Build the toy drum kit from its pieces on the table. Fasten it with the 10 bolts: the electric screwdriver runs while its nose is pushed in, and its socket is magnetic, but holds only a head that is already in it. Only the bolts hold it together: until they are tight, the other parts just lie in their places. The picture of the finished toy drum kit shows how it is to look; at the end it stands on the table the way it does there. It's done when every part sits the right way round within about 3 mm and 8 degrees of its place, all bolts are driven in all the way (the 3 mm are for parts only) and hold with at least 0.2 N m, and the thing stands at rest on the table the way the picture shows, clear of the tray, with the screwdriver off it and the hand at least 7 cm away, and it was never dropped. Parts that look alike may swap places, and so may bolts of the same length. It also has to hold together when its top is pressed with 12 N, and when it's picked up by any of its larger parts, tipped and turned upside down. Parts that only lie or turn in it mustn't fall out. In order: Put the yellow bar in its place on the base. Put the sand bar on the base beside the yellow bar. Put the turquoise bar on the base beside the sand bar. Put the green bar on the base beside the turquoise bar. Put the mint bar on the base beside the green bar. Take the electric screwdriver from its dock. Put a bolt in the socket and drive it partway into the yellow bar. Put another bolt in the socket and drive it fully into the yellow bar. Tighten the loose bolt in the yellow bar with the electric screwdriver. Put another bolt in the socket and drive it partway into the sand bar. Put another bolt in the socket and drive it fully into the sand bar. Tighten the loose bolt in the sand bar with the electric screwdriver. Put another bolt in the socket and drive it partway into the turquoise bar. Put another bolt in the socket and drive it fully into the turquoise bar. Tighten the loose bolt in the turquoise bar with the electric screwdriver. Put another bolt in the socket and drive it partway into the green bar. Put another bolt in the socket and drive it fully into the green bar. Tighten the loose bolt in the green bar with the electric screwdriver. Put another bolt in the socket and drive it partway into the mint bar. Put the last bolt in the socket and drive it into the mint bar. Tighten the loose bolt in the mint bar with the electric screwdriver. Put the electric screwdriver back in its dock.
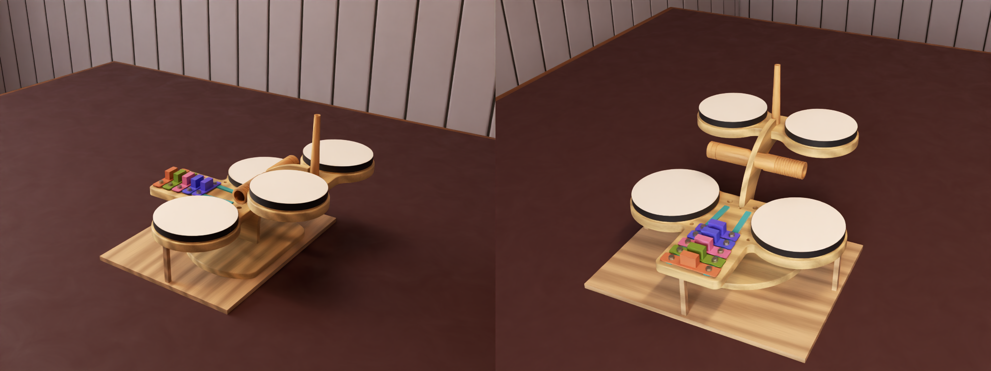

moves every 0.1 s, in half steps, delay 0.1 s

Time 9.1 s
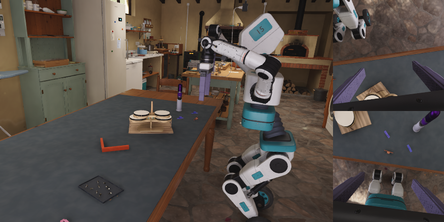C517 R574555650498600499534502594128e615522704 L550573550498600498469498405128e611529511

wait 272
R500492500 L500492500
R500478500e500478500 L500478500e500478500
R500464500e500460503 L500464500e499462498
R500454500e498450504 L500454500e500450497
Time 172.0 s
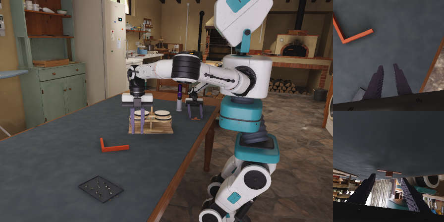C517 R556633652501553416600500501070e608550678 L473604499503600499599498513027e517525440

R500492503554500502500
R500492503553500501500
R498492504546500501500
R498494504534500502500
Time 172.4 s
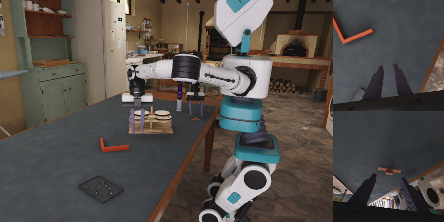C517 R556632652500580440600501500066e620543679 L473604499503600499599498513027e517525440

R500498503518500501500
R500500500507500500503
R500500500
hold
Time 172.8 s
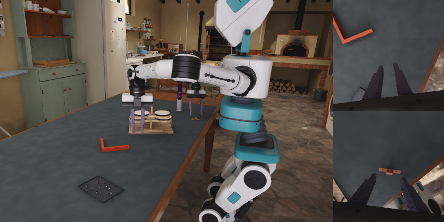C517 R556631653499589455600501500066e625542679 L473604499503600499599498513027e517525440

hold
R502500499500498500495
hold
hold
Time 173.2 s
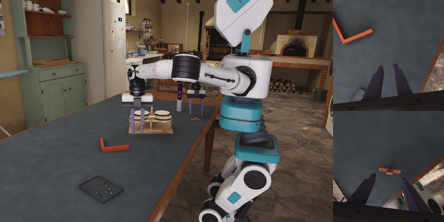C517 R556631653499589455600501501069e625542679 L473604499503600499599498513027e517525440

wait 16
R500500500500500500480
R500506500
R500514500497502500466
R500518500
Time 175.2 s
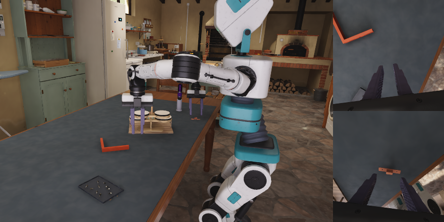C517 R556632653499589454600501501064e624543679 L473604499503600499599498513027e517525440

R500520500500500500500
R502518499
R500514500
hold
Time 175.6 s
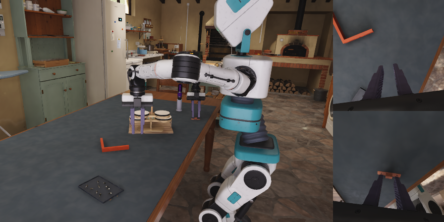C517 R556636653499589454600501501030e622543679 L473604499503600499599498513027e517525440

hold
R500500500500500500470
hold
hold
hold
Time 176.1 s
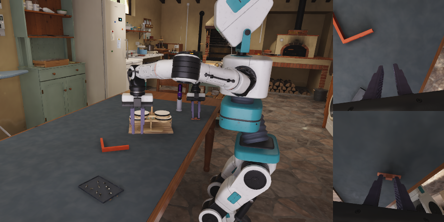C517 R556636653499589454600501501024e622543679 L473604499503600499599498513027e517525440

hold
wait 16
R500494500
R501482502
R494472499503508500500
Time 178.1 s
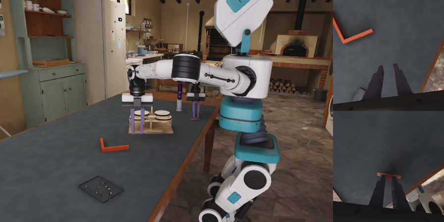C517 R556636653499589454600501501017e622543679 L473604499503600499599498513027e517525440

R477466492507522500500
R460468490513538498500
R449478488516550495500
R442484486516556495500
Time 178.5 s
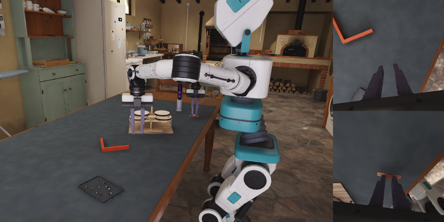C517 R550629651492592462598501480017e626542679 L473604499503600499599498513027e517525440

R441486484516560495500e474486502
R442486486515560494500
R445488486512560493500
R447488485510562493500
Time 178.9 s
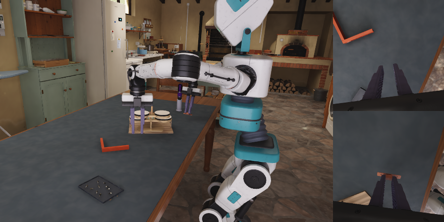C517 R537626648483596479580501440017e618539679 L473604499502600499599498513027e517524440

R447484485507562492500e436476498
R445484483505562494500 Le502506499
R444484484505564494500e427476489
R445484483502564493500
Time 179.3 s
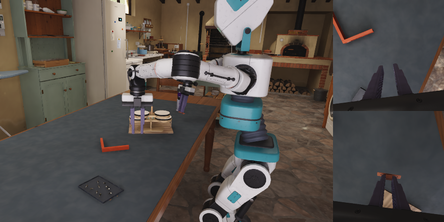C517 R525623645482598492545501410017e603535678 L473605499503600499599498513027e517525440

R444482482500562497500
R446486480500562500500
R444484482501562502500
R441484481501562504500e434480472
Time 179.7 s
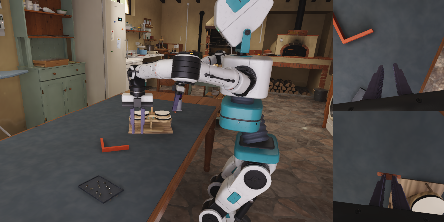C517 R513619641483599502499501400017e588531674 L473604499502600499599498513027e517525440

R444484482501562504500
R445484483502562506500
R445484483504562509500
R444484484507562510500
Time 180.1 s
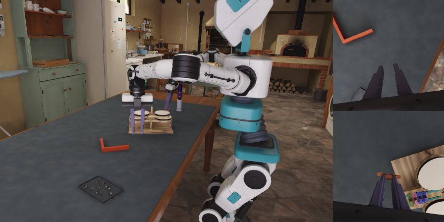C517 R501616637483598511454502411017e574528666 L473604499502600499599498513027e517524440

R445482483508562511500
R447484485510560510500
R449486485513560510500e433488433
R450484487516560511500
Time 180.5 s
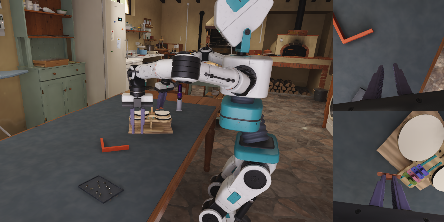C517 R489612634484595525419502442017e559526654 L473604499502600499599498513027e517524440

R450482487517558510500
R455490486518554507500
R464504489516544505500
R477516492512530506500
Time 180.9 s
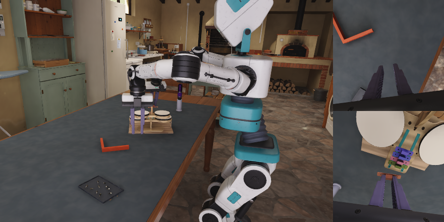C517 R479610631494590542402502481017e546529635 L473604499502600499599498513027e517524440

R489524498
R498522501501502502500
R500512500
hold
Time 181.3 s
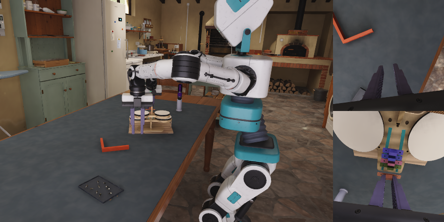C517 R477614630496589546400501490017e544532632 L473604499503600499599498513027e517524440

R500500500
hold
hold
hold
hold
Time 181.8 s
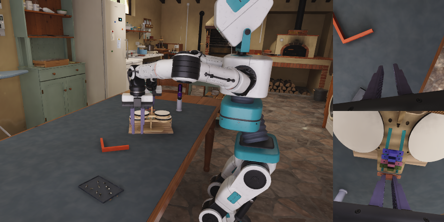C517 R477614630496589546400501490017e544532632 L473604499503600499599498513027e517524440

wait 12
R500506500
R499514498499500498500
R499518498
R499518498
